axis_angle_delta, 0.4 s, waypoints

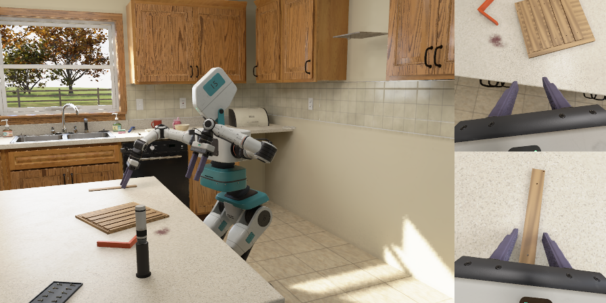R 489 -390 16, 41 -13 -90, -30 -95 0, 61. L 419 270 171, 42 0 -91, 0 -100 0, 62. Base. Camera 1419 1852 594, -60 -78 -16, -79 61 -1

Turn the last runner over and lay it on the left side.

right position: 0.0 -0.1 -0.3; rotation: 0.56 0.83 -0.03 0.3; gripper: 0.0
left position: 0.0 0.0 0.0; rotation: 0.53 0.85 0.06 0.1
base: 0.0 0.0 0.0
